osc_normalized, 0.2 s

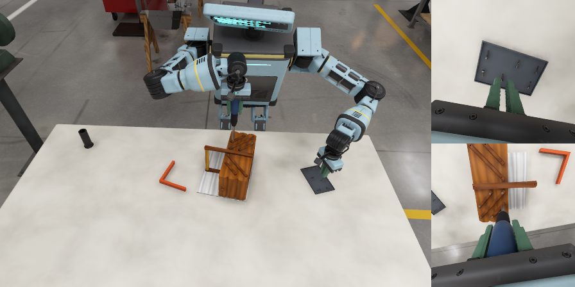R 380 -68 1090, 0 1 -100, 1 -100 -1, 34. L 465 343 820, 0 0 -100, -93 -37 0, 11. Base. Camera 1283 -98 1823, -70 -4 -71, -5 100 0

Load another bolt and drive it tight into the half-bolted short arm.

[0.007, 0.001, -0.006, 0.000, 0.000, 0.000, 0.99, 0.000, 0.000, 0.000, 0.000, 0.000, 0.000, 0.80, 0.000, 0.000, 0.000]
